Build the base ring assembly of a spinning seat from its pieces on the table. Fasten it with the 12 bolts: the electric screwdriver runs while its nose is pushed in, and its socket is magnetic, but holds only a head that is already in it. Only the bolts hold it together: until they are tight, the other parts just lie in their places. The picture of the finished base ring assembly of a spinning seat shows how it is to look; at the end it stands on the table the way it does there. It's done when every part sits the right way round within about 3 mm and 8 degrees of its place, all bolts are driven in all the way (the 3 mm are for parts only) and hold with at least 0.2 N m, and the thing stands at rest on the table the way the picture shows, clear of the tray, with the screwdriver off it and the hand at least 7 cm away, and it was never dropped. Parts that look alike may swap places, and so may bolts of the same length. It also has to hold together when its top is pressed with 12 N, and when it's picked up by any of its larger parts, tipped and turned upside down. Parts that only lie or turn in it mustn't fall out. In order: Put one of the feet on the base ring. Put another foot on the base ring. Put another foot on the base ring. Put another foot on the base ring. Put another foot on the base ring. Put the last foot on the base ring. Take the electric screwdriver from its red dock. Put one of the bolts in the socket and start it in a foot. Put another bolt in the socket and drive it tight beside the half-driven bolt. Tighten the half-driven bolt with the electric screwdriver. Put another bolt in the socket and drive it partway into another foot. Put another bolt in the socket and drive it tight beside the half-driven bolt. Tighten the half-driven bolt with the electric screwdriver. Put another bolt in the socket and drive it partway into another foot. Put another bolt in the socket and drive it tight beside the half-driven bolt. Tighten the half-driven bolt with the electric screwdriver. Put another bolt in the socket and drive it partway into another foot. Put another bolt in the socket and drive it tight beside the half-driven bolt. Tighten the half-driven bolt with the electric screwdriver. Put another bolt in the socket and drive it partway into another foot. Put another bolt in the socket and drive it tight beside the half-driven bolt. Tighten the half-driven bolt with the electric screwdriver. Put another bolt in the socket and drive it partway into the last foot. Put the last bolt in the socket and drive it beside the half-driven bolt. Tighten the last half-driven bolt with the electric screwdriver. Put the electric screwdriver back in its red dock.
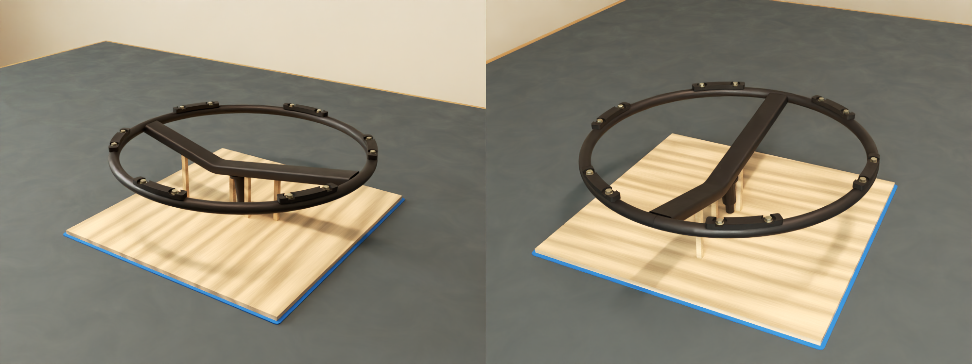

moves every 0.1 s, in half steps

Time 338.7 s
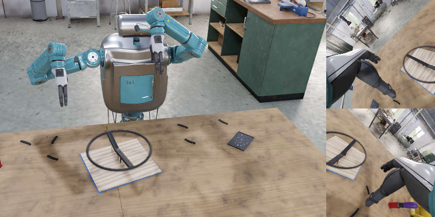C531 R394698595500600500523500403096t515488623i521606624m504606625e345698652 L499656601500600500477500597096t515512623i521394624m504394625e548649649

hold
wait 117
R500496500 L500496500
R499484502e490466519 L499484502
R499470502e481432535 L500468504
R500462504e481418540 L499462506
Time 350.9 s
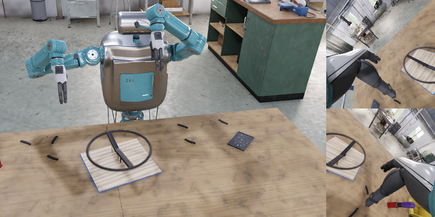C531 R394694596500600500523500403096t515488623i521606624m504606625e343691655 L499651602500600500477500597096t515512623i521394624m504394625e548646651

R502470501e486428534 L500472500
R503486495e490452522 L501488494e495494497
L501502494
R500502496
hold
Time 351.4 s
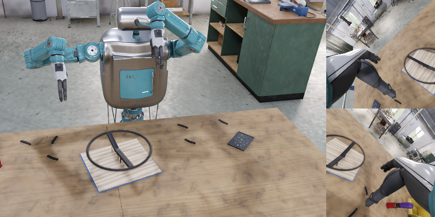C531 R394691595500600500523500403096t515488623i521606624m504606625e341680660 L499649600500600500476500597096t515512623i521394624m504394625e547643651

L500496504
hold
hold
hold
Lm500503500
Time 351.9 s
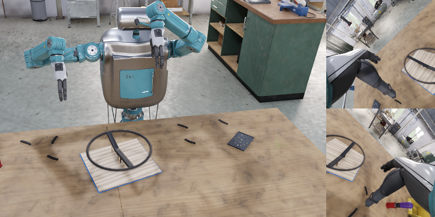C531 R394691595500600500523500403096t515488623i521606624m504606625e341680660 L499649601500600500477500597096t515512623i521394624m504394625e547643651

Li498500500m500520498
Li496500500m500547483
Li495500500m502555459
Lm502539454
Li498500500m502515468
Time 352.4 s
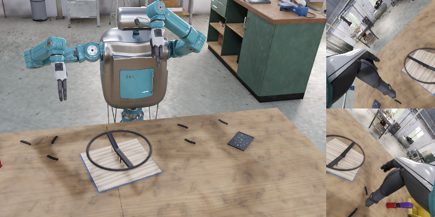C531 R394691595500600500523500403096t515488623i521606624m504606625e341680660 L499649601500600500476500597072t515512623i516396624m506455582e547643651

hold
Lm500500496
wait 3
Ri499500500m500490500
Ri497500500m500466493
Ri495500500m501445471
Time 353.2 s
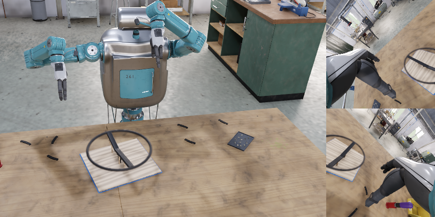C531 R394691595500600500523500403096t515488623i520606624m504592624e341680660 L499649601500600500477500597072t515512623i516394624m506456574e547643651

Ri495500500m502452457
Rm502474462
hold
Rm500498493
Rm500500495
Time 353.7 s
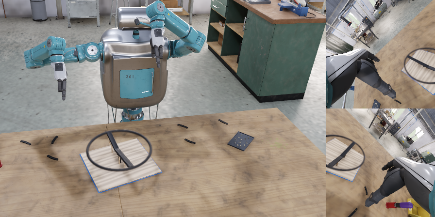C531 R394691595500600500523500403072t515488623i515605624m506544578e341680660 L499649601500600500477500597072t515512623i516394624m506456574e547643651

Rm500500496
hold
hold
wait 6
L501504498502502501500
L506512494504504502500
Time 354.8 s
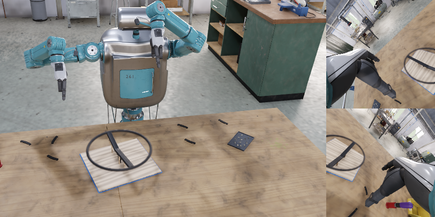C531 R394691595500600500523500403072t515488623i515605624m506544575e341680660 L499649601500600500477500597072t515512623i516394624m506456574e547643651

L514526487505510503500t500495501i500504501e523510503
Re499498502 L522542480509516505500t500490501i500510501e541512508
L532558474514522508500t500488501i500512501e553520508
Re499490506 L538572473515528510500t500489499i500513496
L541586470514532512500t500489493i500513488
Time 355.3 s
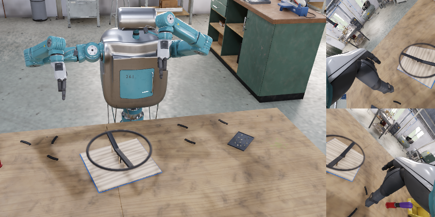C531 R394691596500600499523499403072t515488623i515605624m506544575e341679661 L506661596496599510494490599052t515499624i516409624m506456574e557649652

L545594467515532515500t500488486i500513483
L546594475513530514500t500489484i500510487
L545594484509528514500t501490489i501510494e550570509
L546596486506526515500t501488495i501510499
L549598490504524514500t501490498i501505500
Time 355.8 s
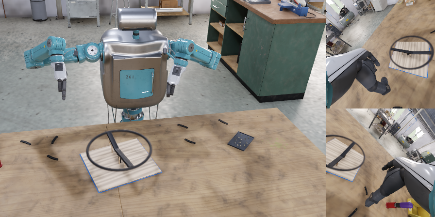C531 R394691595500600499524499403072t515488623i515605624m506544575e341680660 L517687590488597522523481595024t516481607i517428608m506456574e571669653

L547594493502524513500t501491499i501505500
L545594497502522513500t500502499i501502499
L544596499500518513500t500497498i501509496m500500498
L547596505498516512500t501487495i503517492m500500497
L550594513497516510500t502479491i504520489m500500497
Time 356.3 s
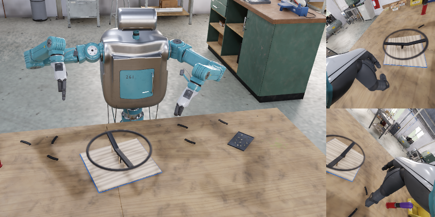C531 R394691595500600500523500403072t515488623i515605624m506544575e341680660 L530712590481595526543484589008t517471605i519440604m506456573e580687660

L550594518495514509500t502482493i502514494m500500497
L550594518493512508500t500508504i498487507m500500502
L550594520493512508500m500500504
L552594526493510505500
L551592532492510502500
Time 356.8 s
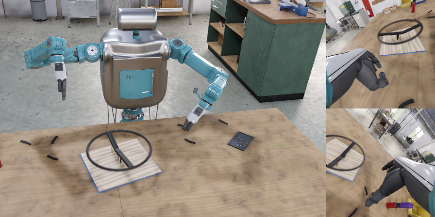C531 R394691595500600500523500403072t515488623i515605624m506544575e341680660 L543738596477595523554493584009t518470606i519436607m506456574e587701672

L548590537492508502500i499499501
L549586540493508501500
L547578539491506500500
L544568537492506498500
L536552531495504497500
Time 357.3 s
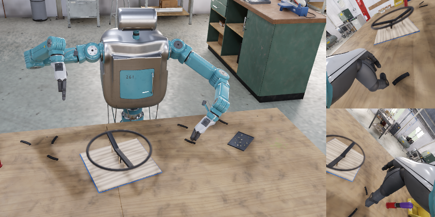C531 R394691595500600500524500403072t515488623i515605624m506544575e341680660 L555759606478596517560499580011t518471606i518435608m506456575e592710686

L523536521496502498500
L511520513498502499500
L503508506
hold
L500500500
hold
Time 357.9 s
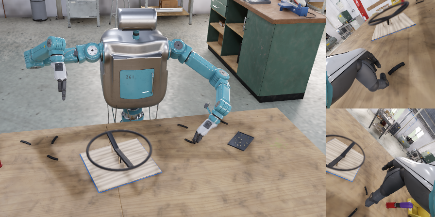C531 R394691595500600500523500403072t515488623i515605624m506544575e341680660 L559765609480597516561500579011t518471606i518435608m506456575e592711689

hold
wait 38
L494502503e505494503
L486504509
L473508517
L459514526
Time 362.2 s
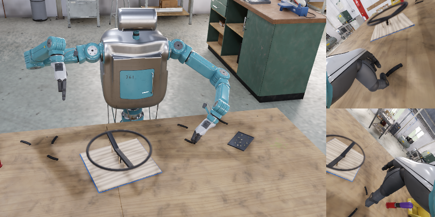C531 R394691595500600500523500403072t515488623i515605624m506544575e341681659 L556765611480597516561500579011t518471606i518435608m506456575e593711690

L457518529
L459518526
L470518518
L484520509
L495520504
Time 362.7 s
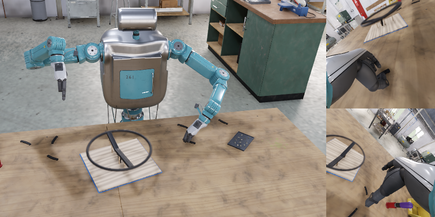C531 R394691595500600500523500403072t515488623i515605624m506544575e341681659 L547770616480597516561500579011t518471606i518435608m506456575e593713694

L499514502
L499508502
hold
hold
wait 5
L501502498
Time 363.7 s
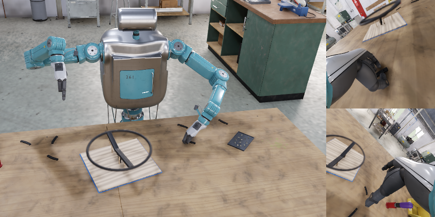C531 R394691595500600500523500403072t515488623i515605624m506544575e341681659 L547772617480597516561500579011t518471606i518435608m506456575e593714694

L501504498
L500504500
L499504502
L500506500i500501500
Lt500499500
Lt500497500i500503499m500500499
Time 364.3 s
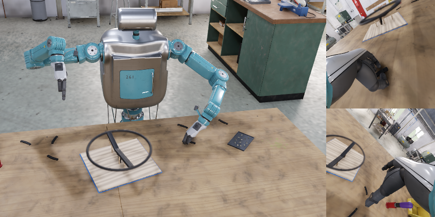C531 R394691595500600499523500403072t515488623i515605624m506544575e341681659 L547773616479597516561500579011t518471606i518435608m506456575e593714694

L501504503t500495499i501505498m500500497
Lt500494498i501506498
Lt500495499m500500497
Lt500496499m500500497
Lt500497500i500502500m500500497
